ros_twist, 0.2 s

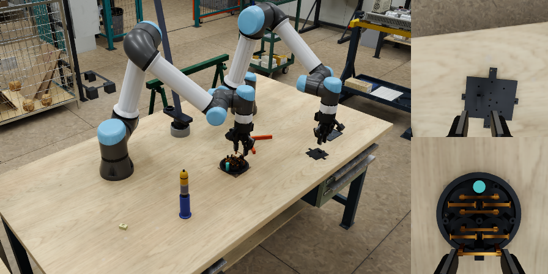R 403 16 86, -2 -2 -100, -100 2 2, 49. L 599 363 81, -1 -1 -100, -11 -99 1, 26. Camera 1393 -1133 1067, -62 59 -52, 69 73 0

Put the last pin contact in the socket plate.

right_twist: {linear: {x: 0.000, y: 0.000, z: 0.000}, angular: {x: 0.00, y: 0.00, z: 0.00}}
right_gripper: {position: 0.044}
left_twist: {linear: {x: -0.002, y: 0.001, z: -0.009}, angular: {x: 0.00, y: 0.00, z: 0.00}}
left_gripper: {position: 0.026}
